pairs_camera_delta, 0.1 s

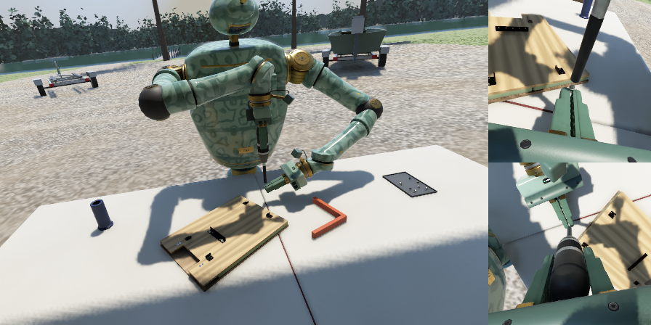R 58 -63 831, 8 90 43, 6 43 -90, 35. L 83 88 907, -88 47 2, -20 -42 89, 2. Base. Camera 534, -9 -90 -44

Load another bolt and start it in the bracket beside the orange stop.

R: position x=-1 y=+5 z=+2 rotation rx=+0.1 ry=+0.4 rz=+0.2 grip=-35 | L: grip=-2 | base forward=+0 left=+0 turn_left=+0.0
